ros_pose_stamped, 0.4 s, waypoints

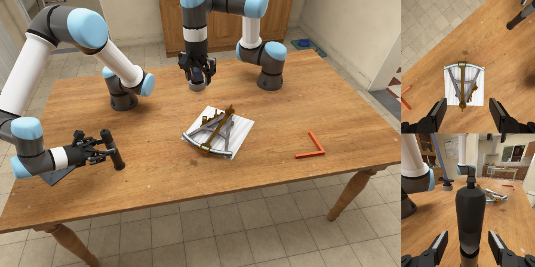R 508 -442 901, -47 81 -35, 86 50 0, 68. L 441 -57 1114, 5 0 -100, -63 -78 -3, 71. Camera 1204 -166 1625, -69 10 -72, 17 98 -3
right_pose: {position: {x: 0.5081, y: -0.4420, z: 0.9013}, orientation: {x: -0.409, y: -0.713, z: -0.284, w: 0.494}}
right_gripper: {position: 0.0681}
left_pose: {position: {x: 0.4406, y: -0.0568, z: 1.1140}, orientation: {x: -0.942, y: 0.334, z: -0.021, w: 0.009}}
left_gripper: {position: 0.0709}

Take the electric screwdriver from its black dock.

right_pose: {position: {x: 0.5081, y: -0.4420, z: 0.9014}, orientation: {x: -0.409, y: -0.712, z: -0.285, w: 0.495}}
left_pose: {position: {x: 0.4502, y: -0.0610, z: 1.1315}, orientation: {x: -0.940, y: 0.342, z: 0.002, w: 0.003}}
left_gripper: {position: 0.0679}
